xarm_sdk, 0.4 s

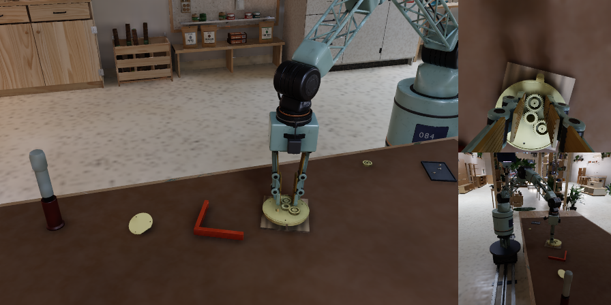R 862 -510 53, 0 -1 -100, -21 98 -1, 34. Base. Camera 1828 -429 736, -84 -21 -49, -24 97 0
arm.set_servo_cartesian([861.5, -509.6, 52.7, -179.5, -0.3, -167.7])
arm.set_gripper_position(165)
base.move(0.0, 0.0, 0.0)

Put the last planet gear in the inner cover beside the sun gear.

arm.set_servo_cartesian([860.9, -509.3, 56.8, -179.5, -0.3, -167.7])
arm.set_gripper_position(220)
